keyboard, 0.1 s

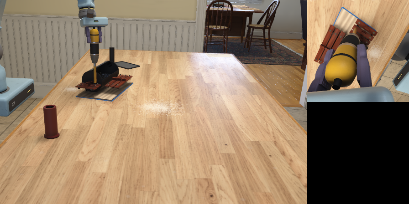R -243 251 1401, 14 94 -30, -87 -3 -49, 36. Base. Camera 488, 1 34 94, 100 -3 0

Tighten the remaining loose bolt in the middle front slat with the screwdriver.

> x36
